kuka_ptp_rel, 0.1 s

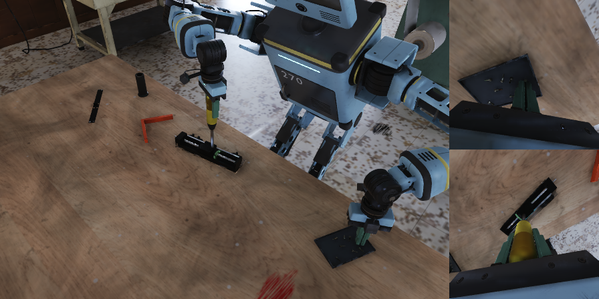R joints 141 32 -99 107 -73 87 94, 470 -117 211, 1 0 -100, -34 -94 -1, 35. L joints 112 83 -99 116 73 -71 68, 427 453 16, 12 7 -99, -53 85 0, 2. Torso joints 356. Base. Camera 1092 535 879, -53 -50 -68, -70 72 1

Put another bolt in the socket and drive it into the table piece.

R: GRIP(25.1)
L: GRIP(0.0)
